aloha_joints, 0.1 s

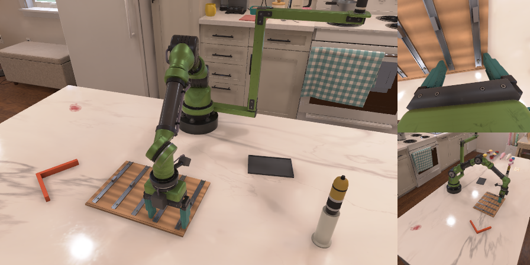R joints -12 50 -3 74 -15 66 -7, 516 97 24, -1 0 -100, 4 100 0, 88. Camera 988 351 632, -79 -28 -54, -33 95 -1
[-0.214, 0.874, -0.050, 1.298, -0.261, 1.147, -0.126, 0.93]

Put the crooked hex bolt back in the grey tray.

[-0.209, 0.859, -0.053, 1.280, -0.256, 1.195, -0.116, 0.93]
